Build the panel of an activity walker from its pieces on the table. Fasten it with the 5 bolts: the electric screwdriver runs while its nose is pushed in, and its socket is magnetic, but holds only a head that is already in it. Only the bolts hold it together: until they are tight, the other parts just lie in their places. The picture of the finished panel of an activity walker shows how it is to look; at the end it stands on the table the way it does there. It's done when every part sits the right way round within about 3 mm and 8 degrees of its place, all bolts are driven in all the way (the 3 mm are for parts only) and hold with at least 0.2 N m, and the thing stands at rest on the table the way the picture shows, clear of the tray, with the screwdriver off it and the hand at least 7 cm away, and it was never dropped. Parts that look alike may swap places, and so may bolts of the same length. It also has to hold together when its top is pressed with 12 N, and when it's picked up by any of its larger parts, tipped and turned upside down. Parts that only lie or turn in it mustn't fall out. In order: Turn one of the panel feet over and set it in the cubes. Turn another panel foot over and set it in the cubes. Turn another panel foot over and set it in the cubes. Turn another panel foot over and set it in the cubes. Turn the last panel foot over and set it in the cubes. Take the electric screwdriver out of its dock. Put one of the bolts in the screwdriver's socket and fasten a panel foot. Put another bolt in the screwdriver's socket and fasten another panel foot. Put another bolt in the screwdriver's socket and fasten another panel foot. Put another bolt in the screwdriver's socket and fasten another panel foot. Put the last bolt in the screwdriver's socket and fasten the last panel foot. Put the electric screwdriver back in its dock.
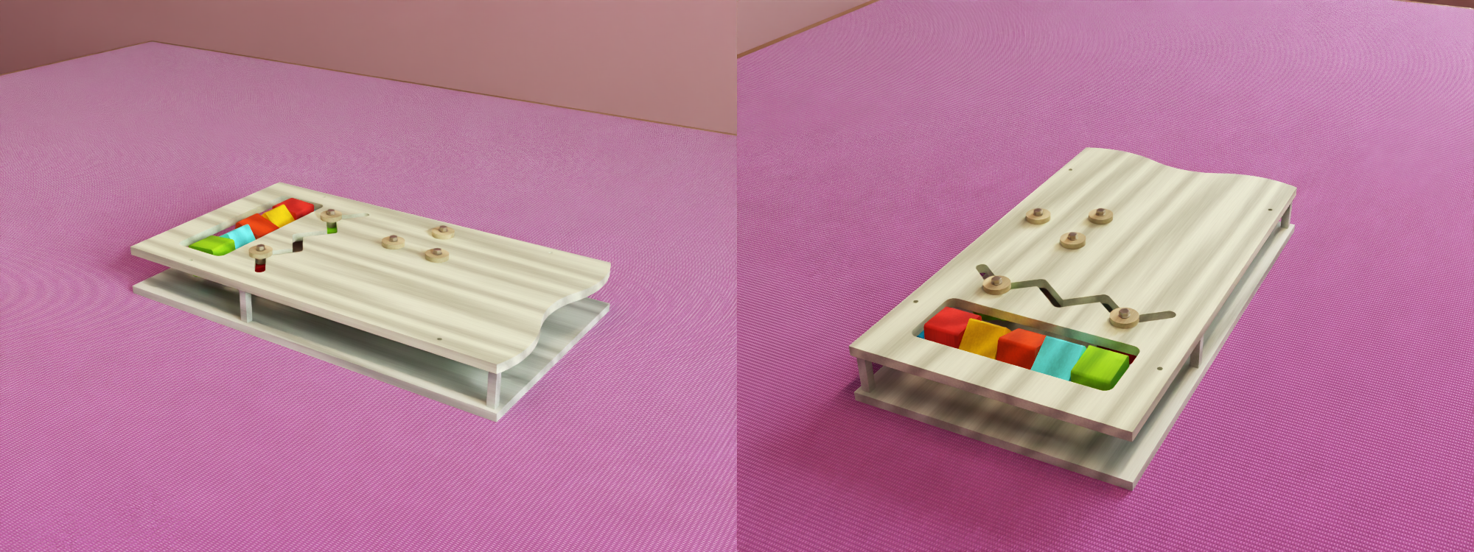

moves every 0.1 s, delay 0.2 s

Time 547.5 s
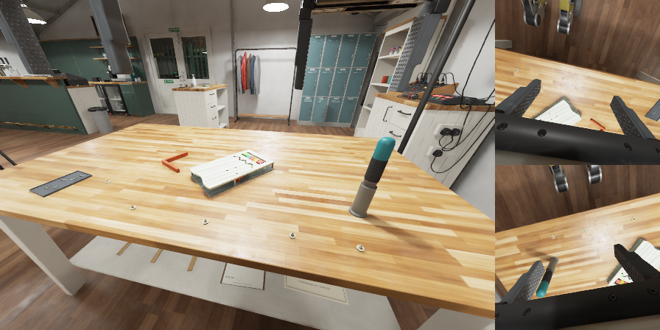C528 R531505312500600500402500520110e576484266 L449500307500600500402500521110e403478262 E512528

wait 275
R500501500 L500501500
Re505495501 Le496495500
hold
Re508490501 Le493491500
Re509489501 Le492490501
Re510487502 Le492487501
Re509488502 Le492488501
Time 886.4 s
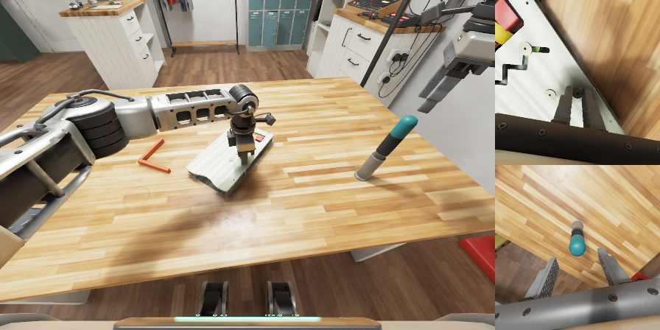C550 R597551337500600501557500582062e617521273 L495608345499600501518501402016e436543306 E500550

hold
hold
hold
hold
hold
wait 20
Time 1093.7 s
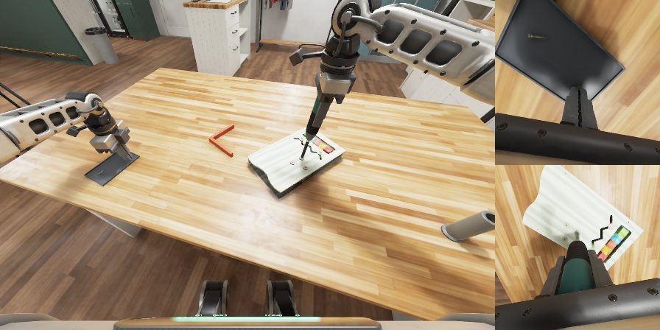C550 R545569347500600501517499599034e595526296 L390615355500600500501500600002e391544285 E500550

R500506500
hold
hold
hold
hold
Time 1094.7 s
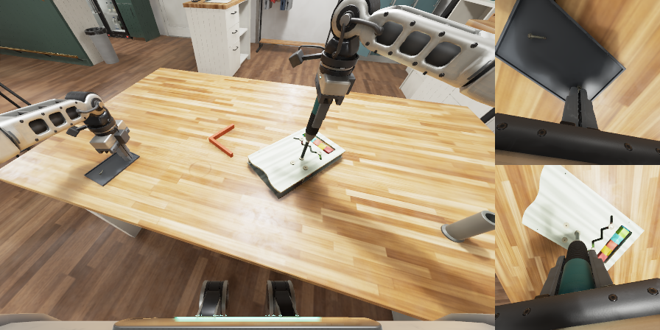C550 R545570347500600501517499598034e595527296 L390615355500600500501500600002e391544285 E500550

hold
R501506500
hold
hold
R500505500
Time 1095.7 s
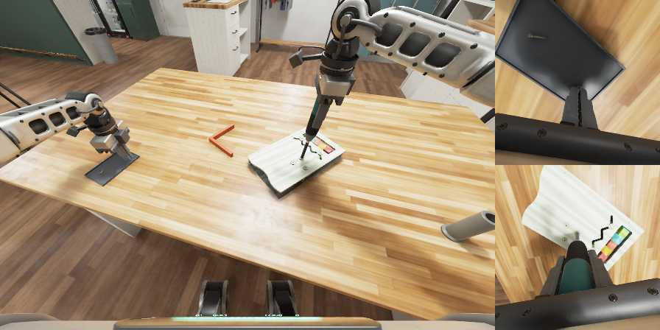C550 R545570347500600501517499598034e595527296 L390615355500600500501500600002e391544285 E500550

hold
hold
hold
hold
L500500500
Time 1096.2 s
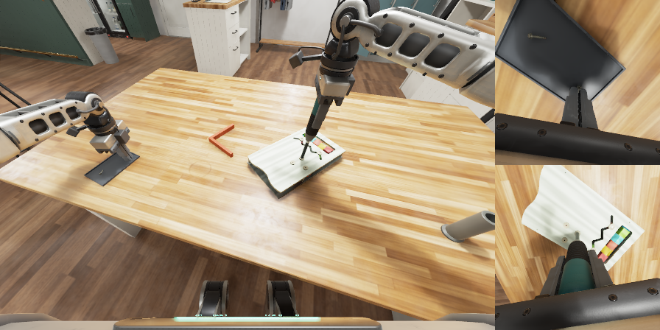C550 R545570347500600501517499599034e595527296 L390615355500600500501500600002e391544285 E500550

L500494500
R500506500 L501485500
L503471501500501499500
L508463501500505498500
L521463500502514496500
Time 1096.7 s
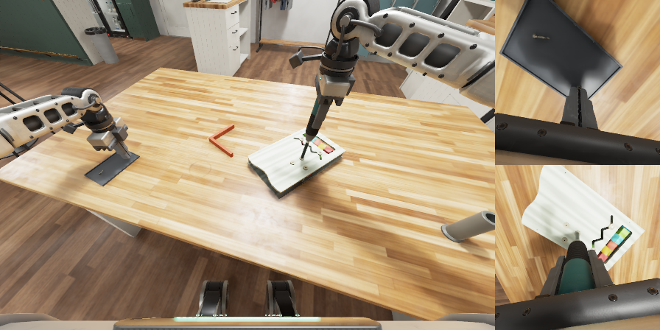C550 R545570347500600501517499599034e595527296 L390611354500600500501500600002e390542284 E500550

L535472498504523494500
L547484497504530491500
L554495497505534490500
L558501497506535490500
L558501496507535490500
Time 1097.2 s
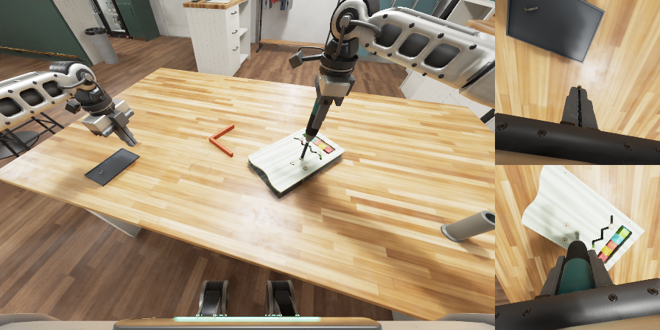C550 R545570347500600501517499598034e595527296 L407596354511599503537493592002e386537281 E500550

L558501495508535490500
L557500494509535490500
L556500495510535490500
L557499496512534490500
L556498495514533491500
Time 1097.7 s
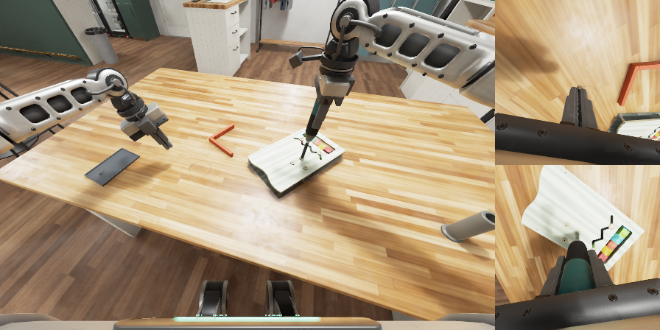C550 R545570347500600501517499598034e595527296 L441596351534594504585468542002e390542284 E500550

L555497494516533490500
L555497494517532490500e512508509
L555498495518531490500
L556499496519530490500
L555500495520530490500
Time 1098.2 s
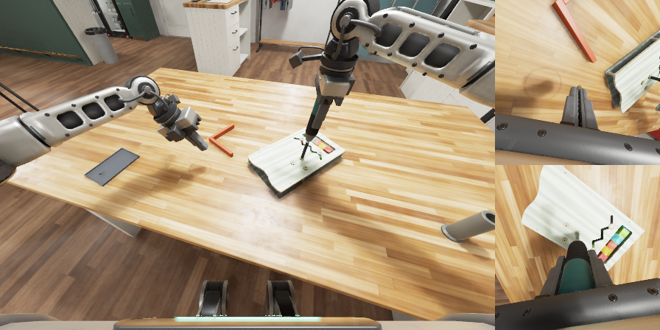C550 R545570347500600501517499599034e595527296 L471595347552585504583450476002e397547289 E500550

L552499495522529491500
L551499495523528491500
L553500494524527490500
L555501494525526490500
L555501496526525490500
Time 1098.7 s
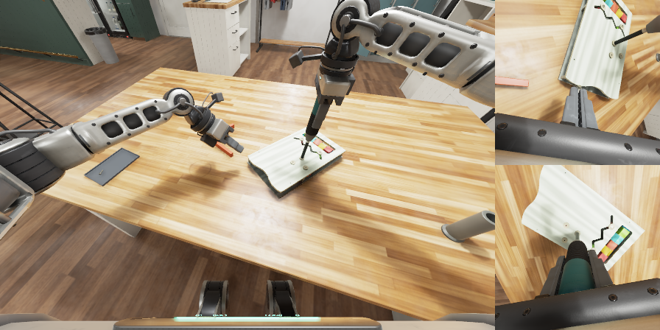C550 R545570347500600501517499598034e595527296 L499594344569573504546460421002e408555294 E500550

L553502499525524490500
L549504498523522491500
L539509498519518493500
L521518499512510496500
L507523500504504498500
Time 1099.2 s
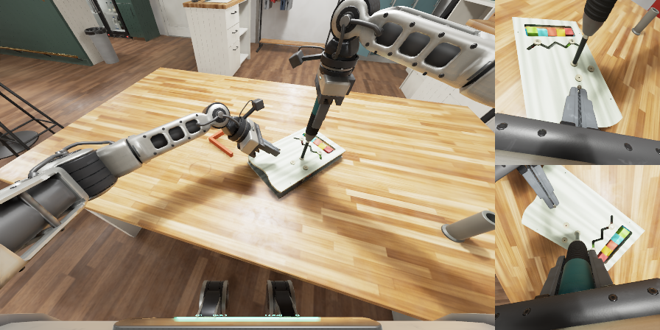C550 R545570347500600501517499598034e595527296 L524596342580560501506493400002e423563297 E500550

L501519501
L500513501500500500500
L500510500
L500508500
L500506500
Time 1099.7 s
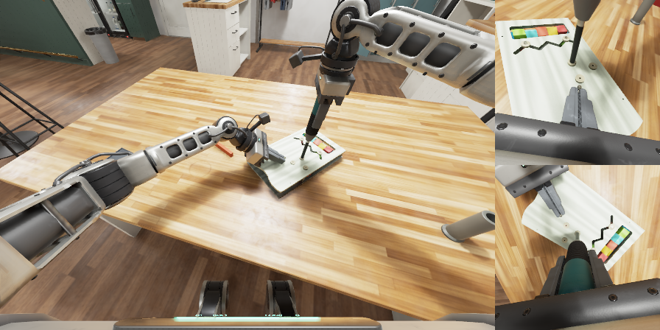C550 R545570347500600501517499598034e595527296 L528604343582557500500500400002e429569295 E500550

hold
hold
hold
hold
hold
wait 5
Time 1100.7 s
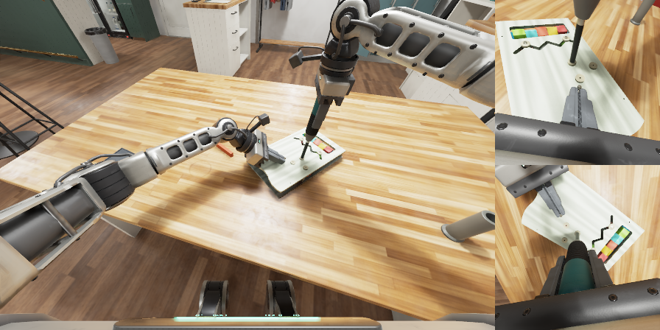C550 R545570347500600501517499598034e595527296 L528604343583556500500500400002e429569295 E500550

hold
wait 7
R500503500
R500499500
R501495500
R501493500
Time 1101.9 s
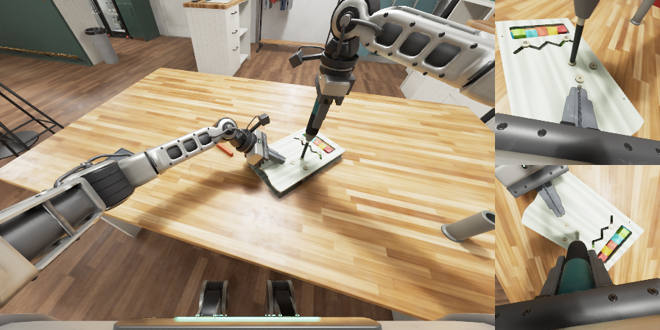C550 R545569347500600501517499598034e595527296 L528604343583556500500500400002e429569295 E500550

R500486500
R499478500
R499473501 L500503500
R498468501e495477501 L500498500
R486470499 L498489500500500500500
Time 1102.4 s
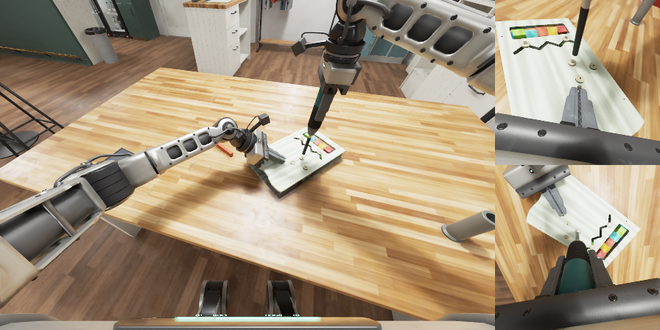C550 R545561346500600500517500598034e594523296 L528604343582557500500500400002e429569295 E500550

R468478496e480476507 L494480499500500497500
R455485493e472478510 L483479499500500490500
R450486493 L470480500500500482500
R449486492 L461483499500500477500
R449486491 L457485499500500475500
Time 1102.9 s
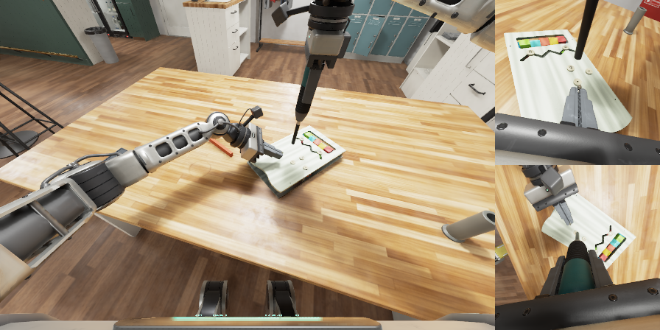C550 R528550344500600500517500598034e582512300 L521596342589545500500500400002e421570291 E500550

R451487492 L459485498500500477500
R455489494 L463485499500500479500
R466491496 L472488499500501484500
R479494498 L482493500500500490500
R490497500 L491497500500500495500
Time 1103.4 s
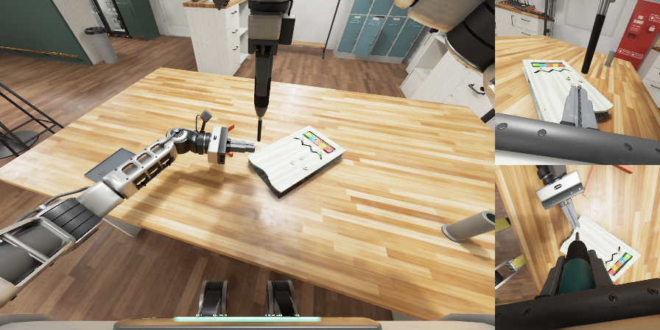C550 R503544341500600500517500598034e563507304 L501588342600508500500500400002e413580278 E500550

L497499500500500498500
hold
hold
hold
hold
hold
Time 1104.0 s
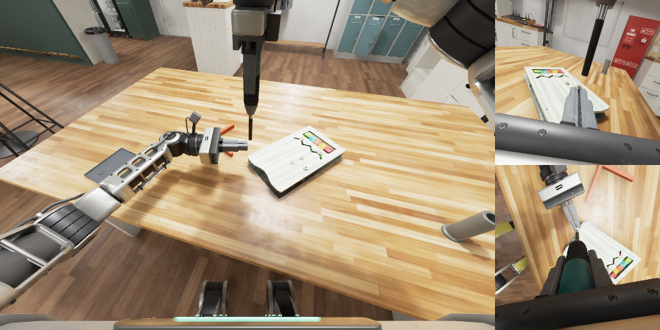C550 R501543341500600500517500598034e561507304 L499587342600504500500500400002e413581277 E500550

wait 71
L502497499
L504494498
L505493497
L505493498
L503494499
L501495499
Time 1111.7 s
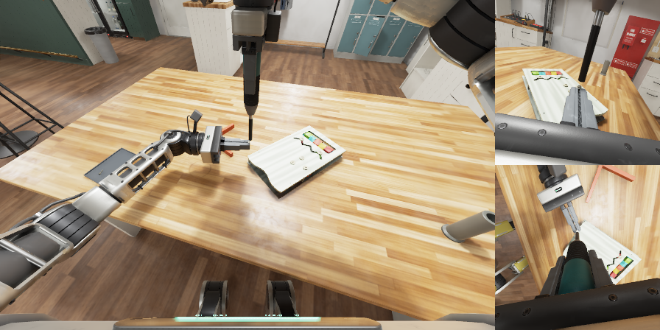C550 R501543341500600500517500598034e561507304 L501585341600504500500500400002e412581277 E500550

L500495500
L500495500
L501493501
L500492501
L500493501
